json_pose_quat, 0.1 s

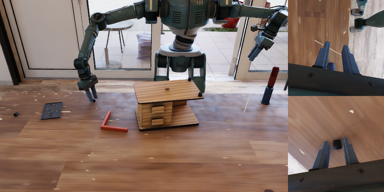R 417 -536 26, 12 23 -97, 88 -48 -1, 27. L 399 303 277, -6 -37 -93, -99 17 0, 26. Base. Camera 1563 -218 753, -85 -2 -53, -3 100 0
{"right": {"position": [0.417, -0.536, 0.026], "rotation": [0.070, -0.854, -0.504, -0.112], "gripper": 0.027}, "left": {"position": [0.399, 0.303, 0.277], "rotation": [0.147, 0.632, -0.750, 0.125], "gripper": 0.026}, "base": [0.000, 0.000, 0.000]}

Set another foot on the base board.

{"right": {"position": [0.419, -0.534, 0.026], "rotation": [-0.003, -0.861, -0.508, 0.012]}, "left": {"position": [0.400, 0.303, 0.277]}}
